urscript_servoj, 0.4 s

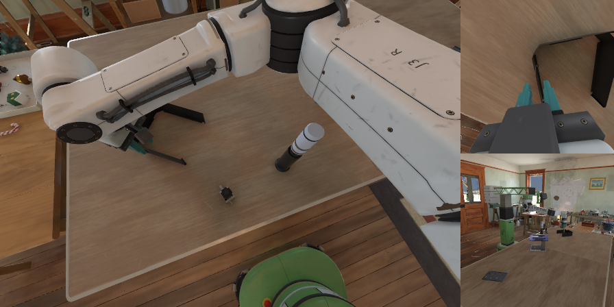R joints 6 82 -98 101 81 -84 46, 759 337 84, -1 0 -100, 78 -63 0, 26. Torso joints 368. Base. Head -20 68. Camera 495 176 503, 34 -13 -93, -34 -94 0
servoj([0.0984, 1.4294, -1.7135, 1.7710, 1.4065, -1.4648, 0.8008])
rq_move(184)
set_torso([0.368])
set_base([0.000, 0.000, 0.0000])
set_head([-0.3503, 1.1949])

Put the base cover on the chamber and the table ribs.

servoj([0.0997, 1.4203, -1.7205, 1.7688, 1.3940, -1.4575, 0.7968])
set_base([0.000, 0.000, 0.0002])
set_head([-0.3524, 1.1944])
